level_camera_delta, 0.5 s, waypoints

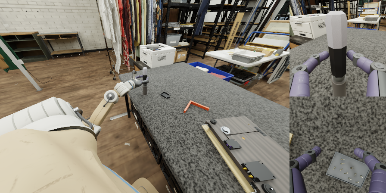R 662 384 -97, 30 95 13, 43 -2 -90, 65, tips 0 -41 146, 0 40 147. L -3 342 649, 54 11 83, 84 0 -55, 34, tips 0 26 146, 0 -25 147. Base. Head 45 39. Camera 1265, 0 63 78, 100 0 0

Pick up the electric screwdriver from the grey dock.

R500500500500500500501t500500500i500501500 L501500500500501500477t500475491i500535484 E495500
